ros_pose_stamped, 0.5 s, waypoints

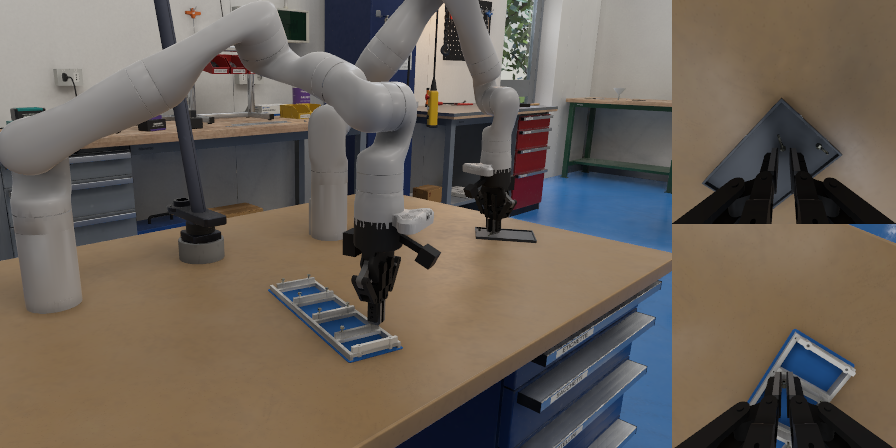R 534 11 51, 0 0 -100, 30 -95 0, 5. L 332 658 34, 1 7 -100, -98 20 0, 12. Camera 1093 -584 408, -71 65 -26, 67 74 1
right_pose: {position: {x: 0.5343, y: 0.0107, z: 0.0514}, orientation: {x: -0.988, y: -0.154, z: -0.002, w: 0.001}}
right_gripper: {position: 0.0051}
left_pose: {position: {x: 0.3315, y: 0.6576, z: 0.0343}, orientation: {x: -0.632, y: 0.774, z: 0.021, w: 0.026}}
left_gripper: {position: 0.0124}

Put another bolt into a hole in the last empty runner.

right_pose: {position: {x: 0.5339, y: 0.0103, z: 0.0504}, orientation: {x: -0.988, y: -0.154, z: -0.002, w: 0.001}}
right_gripper: {position: 0.0000}
left_pose: {position: {x: 0.3287, y: 0.6408, z: 0.0410}, orientation: {x: -0.633, y: 0.774, z: 0.011, w: 0.012}}
left_gripper: {position: 0.0069}
